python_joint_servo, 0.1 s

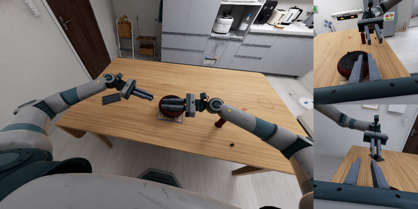R joints 51 42 -72 113 -58 27 -63, 508 50 970, 1 98 -18, 100 -1 0, 31. L joints 46 55 -57 102 -47 54 -75, 550 141 959, -2 -95 -31, -100 2 1, 14. Torso joints 713. Base. Camera 130 17 1432, 61 13 -78, 20 -98 0
right.servo_j([0.886, 0.728, -1.254, 1.977, -1.019, 0.463, -1.105])
right.gripper.move(0.031)
left.servo_j([0.797, 0.968, -0.986, 1.789, -0.825, 0.939, -1.309])
left.gripper.move(0.014)
torso.move(0.713)
base.move(0.000, 0.000, 0.000)

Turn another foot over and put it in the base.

right.servo_j([1.042, 0.886, -1.379, 2.067, -1.135, 0.523, -0.921])
left.servo_j([1.091, 0.869, -1.214, 1.801, -1.224, 0.981, -0.893])
left.gripper.move(0.007)
